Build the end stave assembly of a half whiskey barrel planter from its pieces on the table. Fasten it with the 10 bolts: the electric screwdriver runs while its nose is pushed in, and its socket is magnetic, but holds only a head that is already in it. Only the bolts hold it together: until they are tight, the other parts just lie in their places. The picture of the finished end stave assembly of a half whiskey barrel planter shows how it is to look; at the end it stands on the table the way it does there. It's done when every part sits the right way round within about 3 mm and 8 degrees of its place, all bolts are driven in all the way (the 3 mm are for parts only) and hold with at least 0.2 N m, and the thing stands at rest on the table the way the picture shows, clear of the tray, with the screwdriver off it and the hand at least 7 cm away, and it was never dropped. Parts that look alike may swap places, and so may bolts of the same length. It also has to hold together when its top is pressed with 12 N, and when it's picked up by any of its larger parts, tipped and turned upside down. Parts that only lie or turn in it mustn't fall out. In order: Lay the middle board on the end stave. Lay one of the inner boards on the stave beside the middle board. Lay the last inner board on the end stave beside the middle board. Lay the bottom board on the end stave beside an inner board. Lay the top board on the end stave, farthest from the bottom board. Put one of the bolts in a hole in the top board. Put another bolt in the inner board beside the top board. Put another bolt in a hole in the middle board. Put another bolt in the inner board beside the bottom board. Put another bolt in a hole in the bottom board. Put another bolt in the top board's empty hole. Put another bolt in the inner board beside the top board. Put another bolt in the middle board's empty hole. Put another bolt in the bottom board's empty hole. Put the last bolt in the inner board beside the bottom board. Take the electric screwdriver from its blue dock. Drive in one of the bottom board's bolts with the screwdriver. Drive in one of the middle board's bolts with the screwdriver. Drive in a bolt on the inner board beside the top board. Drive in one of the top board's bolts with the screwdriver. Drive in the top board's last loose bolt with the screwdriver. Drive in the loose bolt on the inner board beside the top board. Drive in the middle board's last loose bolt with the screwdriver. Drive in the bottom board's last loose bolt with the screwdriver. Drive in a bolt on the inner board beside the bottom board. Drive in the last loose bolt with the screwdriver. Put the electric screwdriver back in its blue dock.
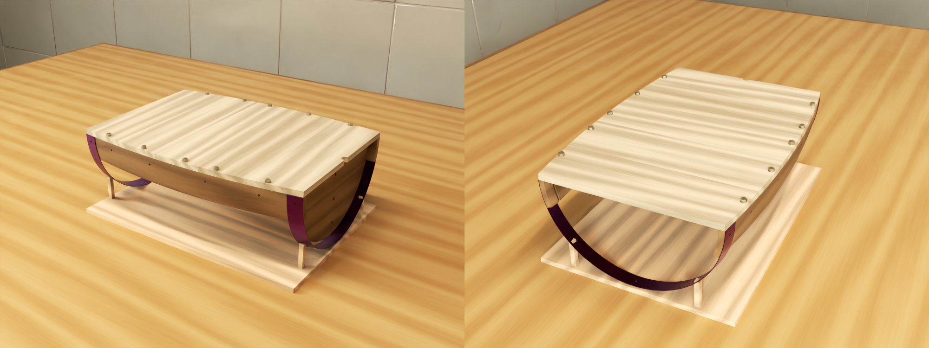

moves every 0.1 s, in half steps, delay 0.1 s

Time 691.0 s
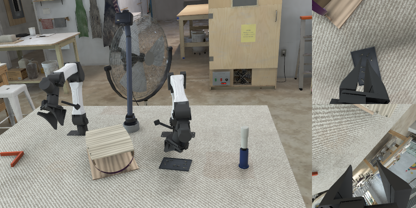C522 R361659588499571429568449447069 L494700580471595512557507582014

L521540518518472504500
L510534510
L503532505505492502500
L498530501
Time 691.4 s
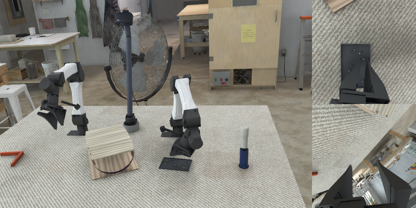C522 R361659588499571429568449447069 L498707582468593517544499590014

L498524501503498501500
L500516500
hold
hold
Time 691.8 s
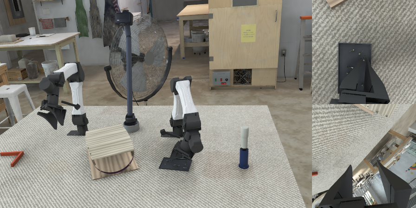C522 R361659588499571429568449447069 L498710582467593517544499590014

hold
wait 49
L501508502
L502514504502498499500
L503518505
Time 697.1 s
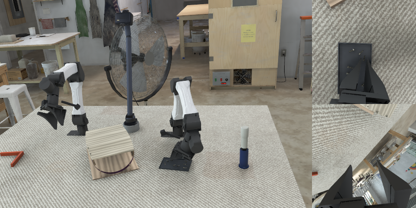C522 R361659588499571429568449447069 L498711582467593517543499590014

L504518503
L504518503
L503516501
L501512502501500497500
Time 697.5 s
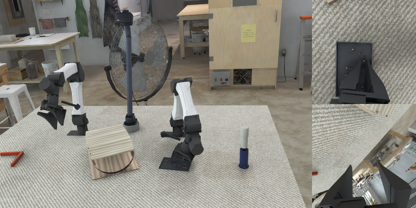C522 R361659588499571429568449447069 L498713583467593517543499590014

L500506500499500498500
L502502499499500498497
L502502499499500498497
L502504499499500498497
